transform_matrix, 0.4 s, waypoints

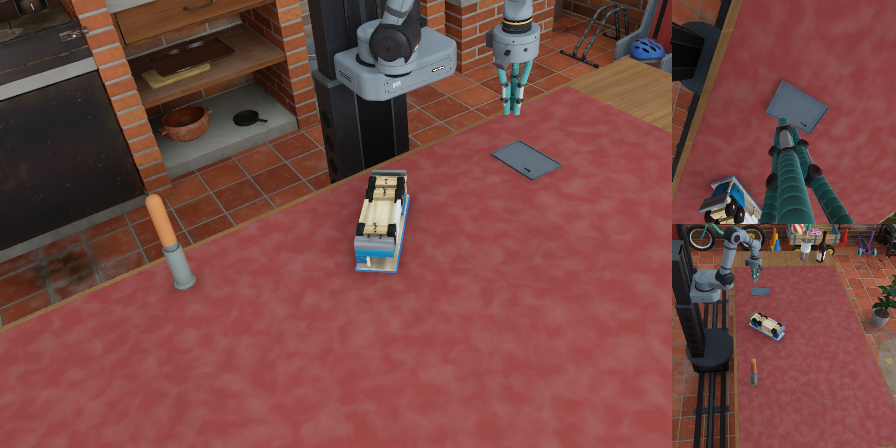R 420 136 133, 0 0 -100, 28 96 0, 11. Base. Camera 1440 -771 906, -72 29 -63, 46 88 -13
matrix: -0.960 0.279 0.000 0.420 0.279 0.960 0.000 0.136 0.000 0.000 -1.000 0.133; gripper: 0.011
base: 0.000 0.000 0.000

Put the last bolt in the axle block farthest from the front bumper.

matrix: -0.827 0.562 -0.001 0.508 0.562 0.827 0.002 0.134 0.002 0.001 -1.000 0.027
